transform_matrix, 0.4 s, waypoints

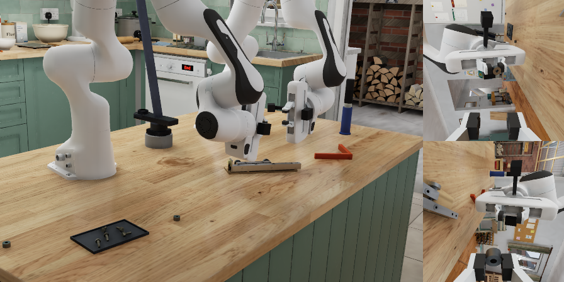R 476 -66 927, -1 98 -19, 0 19 98, 16. L 484 56 939, 0 -100 -8, 0 8 -100, 28. Camera 1260 -1361 1295, -58 77 -27, 79 61 3
right matrix: -1.000 -0.004 -0.006 0.476 -0.007 0.189 0.982 -0.066 -0.003 0.982 -0.189 0.927; gripper: 0.016
left matrix: -1.000 0.005 0.004 0.484 -0.004 0.082 -0.997 0.056 -0.005 -0.997 -0.082 0.939; gripper: 0.028

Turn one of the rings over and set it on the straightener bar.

right matrix: -1.000 -0.009 -0.004 0.479 -0.004 0.010 1.000 -0.020 -0.009 1.000 -0.010 0.934; gripper: 0.012
left matrix: -1.000 0.001 -0.004 0.480 0.004 -0.002 -1.000 0.034 -0.001 -1.000 0.002 0.937
